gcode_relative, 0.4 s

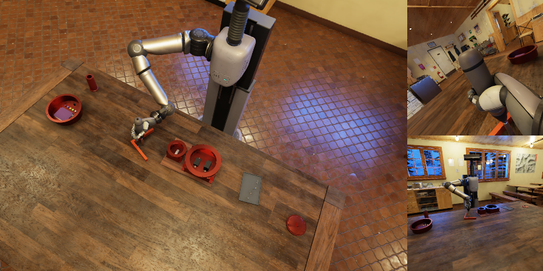R 548 -193 147, 93 30 -20, 31 -95 -2, 0, tips 14 41 100, 18 47 105, 4 46 104, -11 46 104. Base. Camera 977 258 1168, -50 -17 -85, -47 88 10

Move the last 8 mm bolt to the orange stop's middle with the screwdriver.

G91 G1 X-4.0 Y4.4 Z0.2
